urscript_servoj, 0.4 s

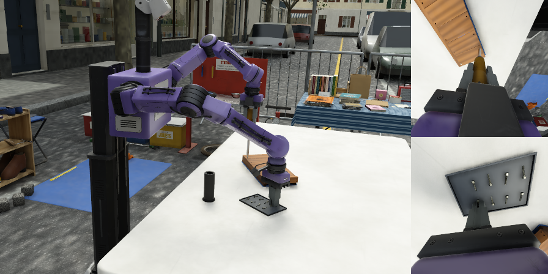R joints 102 24 39 60 110 67 136, 630 -257 776, 3 2 -100, -72 69 -1, 2. L joints 136 30 45 101 -29 -82 -29, 498 151 972, 0 0 -100, -98 19 0, 29. Torso joints 692. Base. Camera 610 -1597 1392, -17 95 -28, 98 19 3
servoj([1.7822, 0.4114, 0.6837, 1.0548, 1.9194, 1.1627, 2.3765]) # right
rq_move(249) # right
servoj([2.3761, 0.5208, 0.7824, 1.7590, -0.5001, -1.4374, -0.5128]) # left
rq_move(175) # left
set_torso([0.692])
set_base([0.000, 0.000, 0.0000])

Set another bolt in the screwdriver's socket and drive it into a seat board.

servoj([1.7995, 0.4171, 0.6819, 1.0694, 1.9174, 1.1701, 2.3776]) # right
rq_move(255) # right
servoj([2.3751, 0.5206, 0.7812, 1.7607, -0.5036, -1.4340, -0.5123]) # left
rq_move(255) # left
set_base([0.000, 0.000, -0.0001])
